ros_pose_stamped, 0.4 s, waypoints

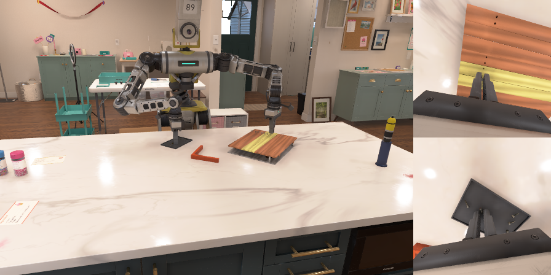R 360 -113 15, 0 0 -100, -100 1 0, 9. L 427 385 66, 0 0 -100, 69 -72 0, 5. Base. Camera 1789 -300 559, -91 22 -34, 23 97 2
right_pose: {position: {x: 0.3604, y: -0.1128, z: 0.0150}, orientation: {x: 0.702, y: -0.712, z: 0.000, w: 0.002}}
right_gripper: {position: 0.0093}
left_pose: {position: {x: 0.4268, y: 0.3851, z: 0.0664}, orientation: {x: -0.929, y: -0.371, z: -0.001, w: 0.000}}
left_gripper: {position: 0.0051}
base: {forward: 0.0000, left: 0.0000, turn_left: 0.000}

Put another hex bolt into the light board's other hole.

right_pose: {position: {x: 0.3604, y: -0.1129, z: 0.0140}, orientation: {x: 0.702, y: -0.712, z: -0.004, w: 0.001}}
right_gripper: {position: 0.0123}
left_pose: {position: {x: 0.4272, y: 0.3843, z: 0.0620}, orientation: {x: -0.929, y: -0.371, z: -0.001, w: 0.000}}
left_gripper: {position: 0.0000}
